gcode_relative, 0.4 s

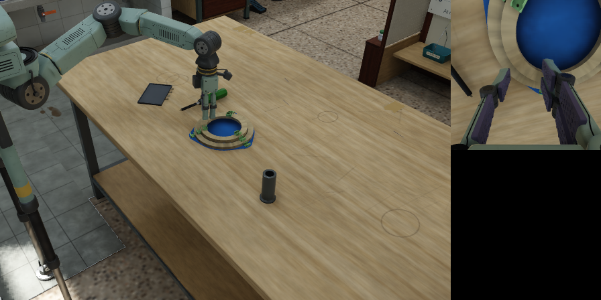R 724 -260 70, -4 1 -100, -34 -94 0, 42. Base. Camera -44 -1311 927, 49 61 -62, 78 -63 0

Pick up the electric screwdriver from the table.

G91 G1 X60.9 Y63.6 Z4.5 A1.4 B4.4 C9.8 S50.7
